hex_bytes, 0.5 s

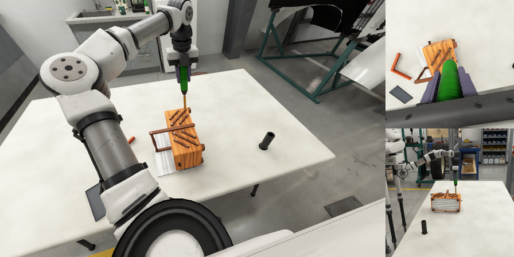R -38 328 560, 0 100 0, 97 0 26, 33. Base. Head -16 49. Camera 668, 0 76 65, 100 0 0

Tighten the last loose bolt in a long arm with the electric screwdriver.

850805831800800800CD0800800800800800
